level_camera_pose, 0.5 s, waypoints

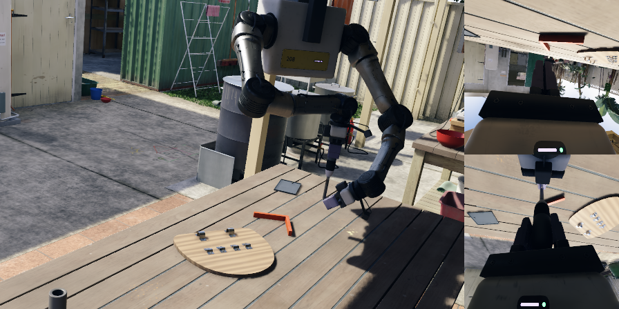R 426 500 1741, 0 100 0, -18 0 -98, 31. L 442 687 1734, -70 65 31, -40 0 -91, 1. Base. Camera 801, 4 30 95, 99 -13 0
R606625685500600500482500402031 L610672683430565531460500409001 B500500500

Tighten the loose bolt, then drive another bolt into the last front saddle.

R607625685500600500473500404000 L610672684430565531460500409003
